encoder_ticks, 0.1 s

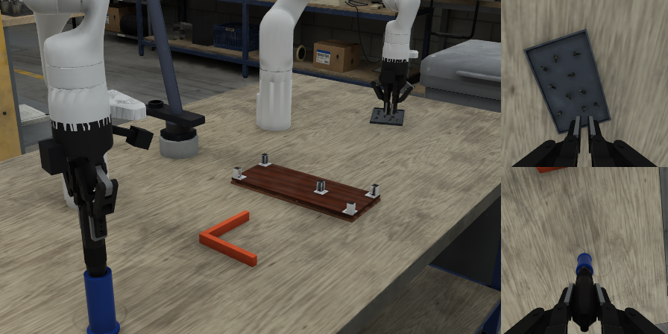R joints -39 27 -7 95 3 58 109, 439 -588 187, 0 1 -100, 98 -21 0, 28. L joints -33 32 18 125 -24 27 -26, 300 578 50, 1 -2 -100, 99 12 1, 9. Camera 1074 -1027 571, -58 72 -38, 77 63 1
1600,2358,1970,3124,2086,2713,3292,28,1668,2411,2256,3471,1777,2353,1750,9

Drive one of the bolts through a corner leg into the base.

1600,2358,1970,3123,2086,2714,3292,0,1664,2424,2248,3475,1763,2337,1749,10
